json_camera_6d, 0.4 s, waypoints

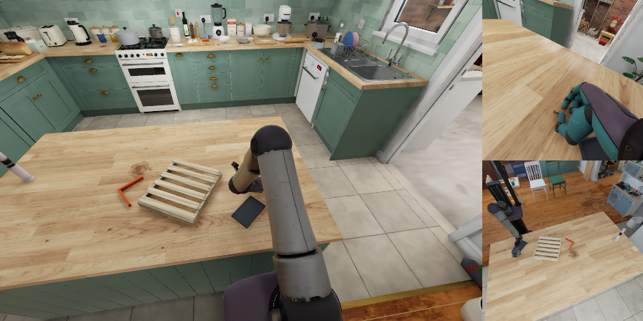R 64 137 995, -11 40 91, 93 -28 23, 1, tips 18 35 106, 18 59 108, 7 43 74, -10 40 66, -21 39 60. Base. Camera 809, 0 -71 -71
{"arm": {"position": [0.064, 0.137, 0.995], "rotation": [-0.346, -0.875, 0.339, 0.932, -0.280, 0.230], "gripper": 0.001, "thumb": [0.018, 0.035, 0.106], "index": [0.018, 0.059, 0.108], "middle": [0.007, 0.043, 0.074], "ring": [-0.010, 0.040, 0.066], "little": [-0.021, 0.039, 0.060]}, "base": [0.000, 0.000, 0.000]}

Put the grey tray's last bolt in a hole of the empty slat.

{"arm": {"position": [0.057, 0.130, 1.009], "rotation": [-0.336, -0.879, 0.340, 0.935, -0.269, 0.230], "gripper": 0.001, "thumb": [0.018, 0.035, 0.106], "index": [0.018, 0.059, 0.108], "middle": [0.007, 0.043, 0.073], "ring": [-0.010, 0.040, 0.065], "little": [-0.021, 0.039, 0.059]}, "base": [0.000, 0.000, 0.000]}
